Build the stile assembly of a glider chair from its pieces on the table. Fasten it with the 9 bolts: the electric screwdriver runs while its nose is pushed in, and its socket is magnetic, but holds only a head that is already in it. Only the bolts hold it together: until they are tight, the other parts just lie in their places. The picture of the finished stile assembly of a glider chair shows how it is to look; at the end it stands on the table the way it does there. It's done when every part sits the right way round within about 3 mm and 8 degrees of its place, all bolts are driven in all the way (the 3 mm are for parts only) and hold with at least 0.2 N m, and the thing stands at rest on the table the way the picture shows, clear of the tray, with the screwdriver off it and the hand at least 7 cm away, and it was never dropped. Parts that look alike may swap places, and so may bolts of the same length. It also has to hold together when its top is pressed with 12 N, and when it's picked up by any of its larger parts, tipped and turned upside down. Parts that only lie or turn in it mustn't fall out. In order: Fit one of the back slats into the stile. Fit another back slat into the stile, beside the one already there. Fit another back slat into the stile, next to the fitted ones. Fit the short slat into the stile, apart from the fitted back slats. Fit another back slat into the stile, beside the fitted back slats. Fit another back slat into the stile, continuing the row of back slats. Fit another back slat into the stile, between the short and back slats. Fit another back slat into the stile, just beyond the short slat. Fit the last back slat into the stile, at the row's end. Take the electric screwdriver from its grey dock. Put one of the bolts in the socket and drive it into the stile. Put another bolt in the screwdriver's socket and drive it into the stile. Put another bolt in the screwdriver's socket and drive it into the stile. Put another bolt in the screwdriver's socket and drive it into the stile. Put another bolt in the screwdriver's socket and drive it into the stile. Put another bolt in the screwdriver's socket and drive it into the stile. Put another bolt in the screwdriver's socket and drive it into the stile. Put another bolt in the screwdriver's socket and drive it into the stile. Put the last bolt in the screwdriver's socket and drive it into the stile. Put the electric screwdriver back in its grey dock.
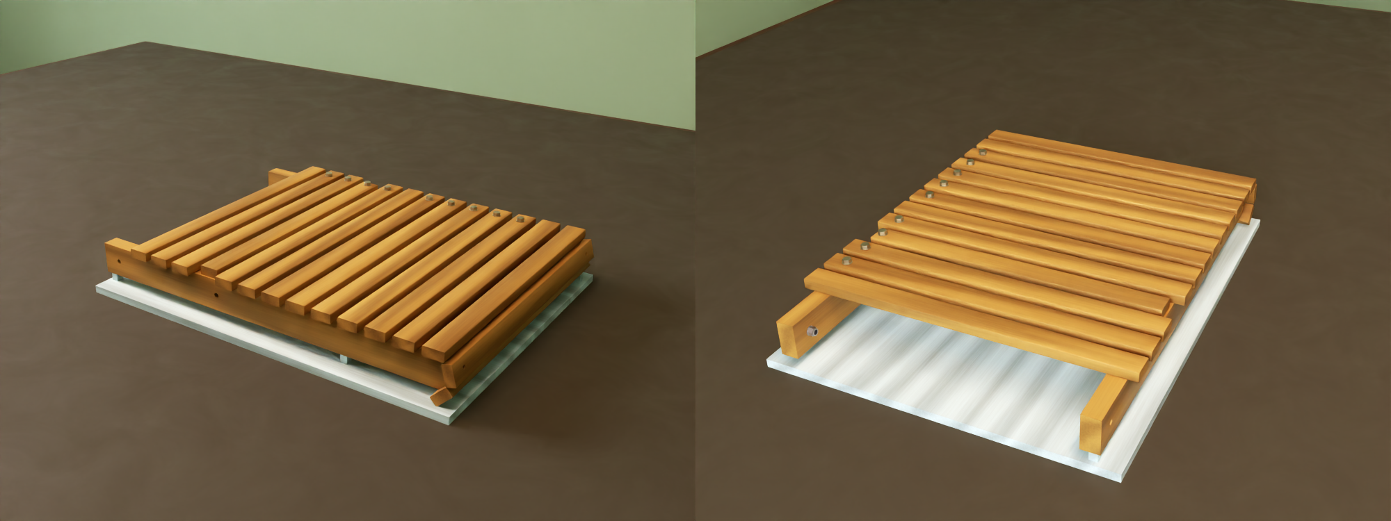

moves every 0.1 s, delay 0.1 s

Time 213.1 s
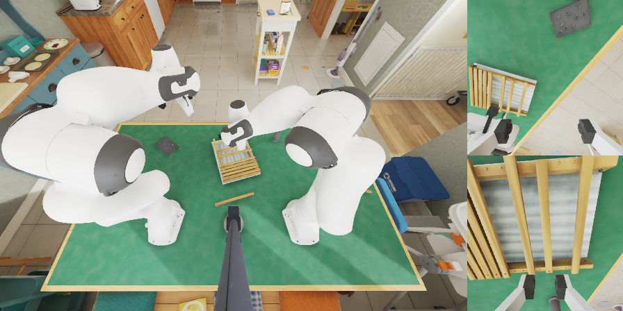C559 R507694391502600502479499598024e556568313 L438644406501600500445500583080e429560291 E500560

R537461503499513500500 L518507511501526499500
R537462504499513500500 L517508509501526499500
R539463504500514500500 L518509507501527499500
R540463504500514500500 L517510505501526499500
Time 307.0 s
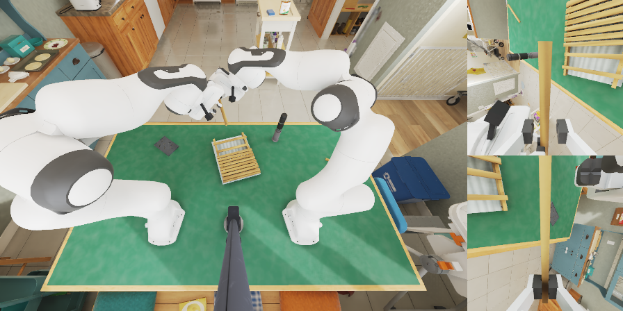C559 R480643427431570482432429482007e579576341 L481638400568571518432571481027e419559285 E500560

L508508503
L509509504
L508508503
L506505501
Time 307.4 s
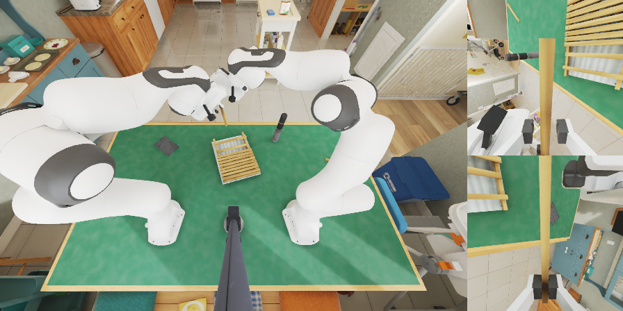C559 R479643427431571482432429482007e579576341 L484640401568571518432571481027e419559289 E500560

L503503501
L502502501
L502502500
hold
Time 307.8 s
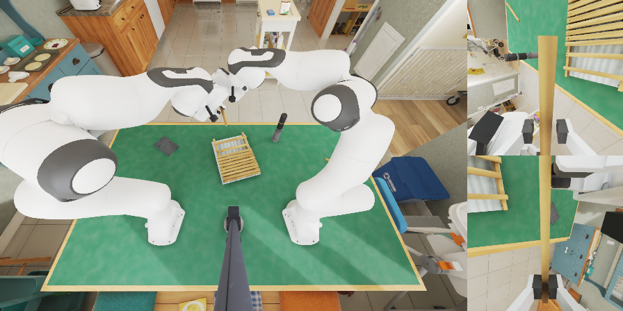C559 R479643427431571482432429482007e579576341 L486642401568571518432571481027e419558291 E500560

hold
hold
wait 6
L500501501
hold
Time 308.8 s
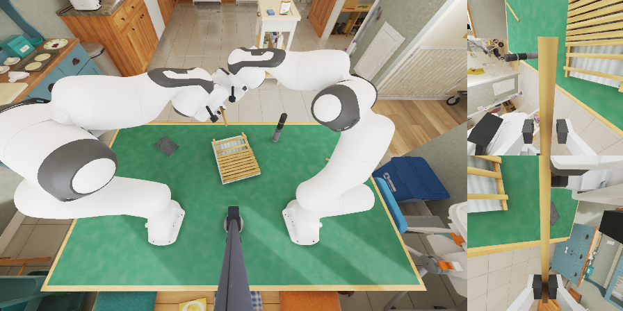C559 R479643427431571482432429482007e579576341 L486642401568571518432571481027e420558291 E500560

L500502500
L500501500
hold
hold
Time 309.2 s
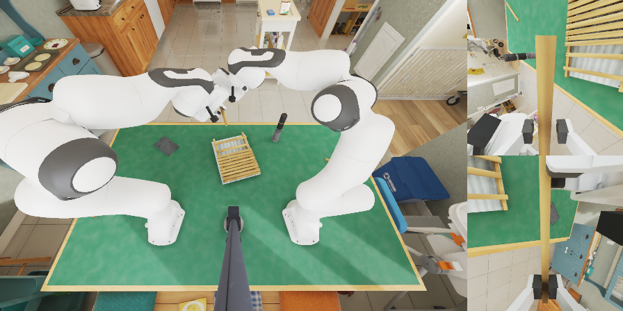C559 R479643427431571482432429482007e579576341 L486643402568571518432571481027e420558291 E500560

L500500500500500500496
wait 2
L500500500500500500496
hold
L500500500500500500496
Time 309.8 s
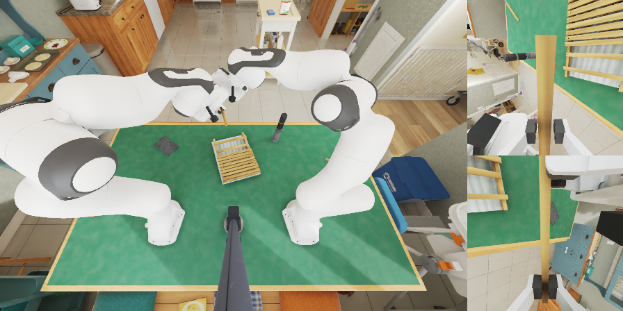C559 R479643427431571482432429482007e579576341 L486643402568571518432571481020e420558292 E500560

hold
L500500500500500500496
hold
hold
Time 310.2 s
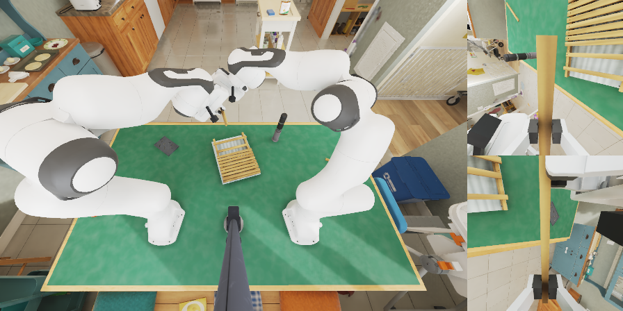C559 R479643427431571482432429482007e579576341 L486643402568571518432571482015e420558292 E500560

hold
L500500500500500500496
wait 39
R501500500500500500523
hold
hold
hold
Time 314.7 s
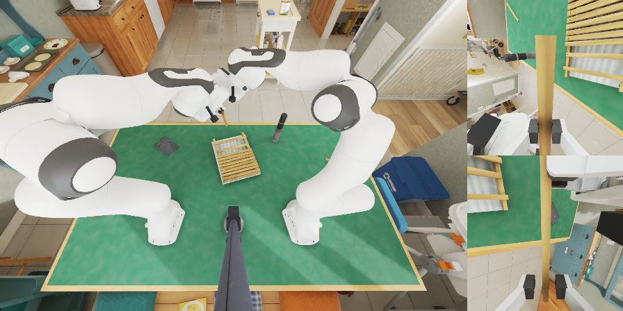C559 R480643427431571482432429482029e579576341 L486643402568571518432571482015e420558292 E500560

R500499500
R502497501
R505494502
R511490503 L500501500501501500500
R516485503499500500540 L501503499502502502500
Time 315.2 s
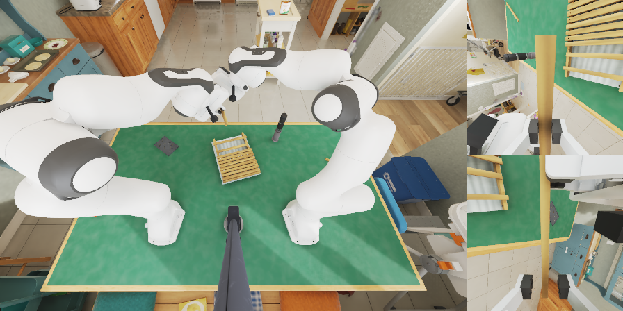C559 R480642428431571482432429482030e580575341 L486643402568571518432571482015e420558292 E500560

R524484502498502499540 L501507497503505504500
R531486500497504497540 L502511495505508507500
R538492496495506495540 L503516494508512510500
R543499491493508493530 L504521492510516513500
